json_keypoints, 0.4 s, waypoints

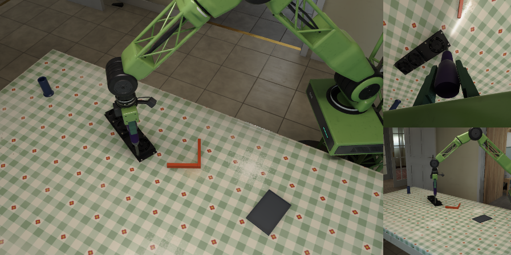R 925 171 195, 1 0 -100, -27 96 0, 37. Base. Camera 755 890 1084, -3 -62 -78, -100 5 0
{"arm": {"points": [923.9, 170.5, 315.1, 932.4, 143.2, 195.1, 917.1, 198.6, 195.1]}, "base": [0.0, 0.0, 0.000]}

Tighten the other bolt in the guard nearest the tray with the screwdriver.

{"arm": {"points": [923.5, 170.3, 311.0, 931.0, 148.2, 190.9, 918.3, 194.0, 191.1]}}
